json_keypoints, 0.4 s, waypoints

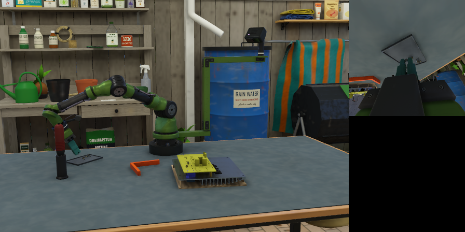R 79 -430 50, -18 44 -88, -93 -37 0, 8. Camera 1863 -316 510, -97 19 -17, 19 98 -1
{"arm": {"points": [100.3, -482.7, 156.1, 92.1, -424.7, 50.4, 66.0, -435.1, 50.5]}}

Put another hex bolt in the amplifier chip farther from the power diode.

{"arm": {"points": [140.5, -425.7, 217.9, 136.6, -382.1, 105.7, 117.4, -388.3, 105.8]}}
